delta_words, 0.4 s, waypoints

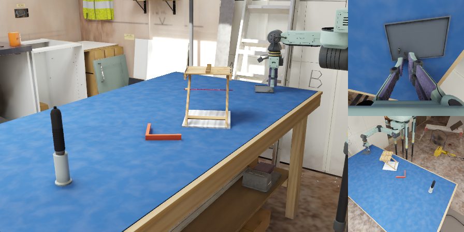R 517 487 1984, 0 100 0, 28 0 96, 11. Base. Camera 529, 0 32 95, 100 1 0

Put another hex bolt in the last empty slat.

R left 6 up 1 near 1 cw 31 B500500500
